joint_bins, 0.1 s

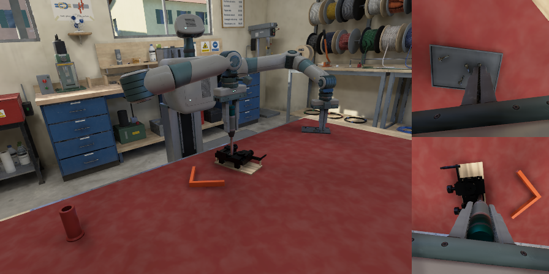R joints 94 33 -81 111 -83 99 -100, 543 -124 176, -1 0 -100, 0 -100 0, 34. L joints 107 70 -124 96 -86 71 163, 547 539 15, -1 0 -100, 65 76 0, 3. Torso joints 597. Base. Camera 1245 -705 481, -79 51 -35, 57 82 -7

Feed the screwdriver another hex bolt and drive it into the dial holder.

128 128 128 128 128 128 128 0 128 128 128 128 128 128 128 0 128 128 128 128
